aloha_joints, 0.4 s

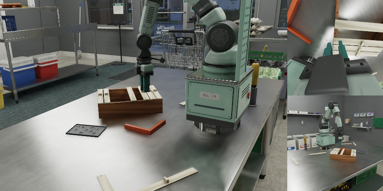R joints -2 35 11 133 -27 14 -19, 340 39 130, 0 -1 -100, 83 -56 1, 24. Camera -332 1118 513, 51 -80 -31, -85 -53 -3
[-0.043, 0.608, 0.184, 2.318, -0.464, 0.242, -0.329, 0.25]

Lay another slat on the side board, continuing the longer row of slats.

[-0.329, 0.579, 0.165, 2.418, -0.524, 0.172, -0.271, 0.25]
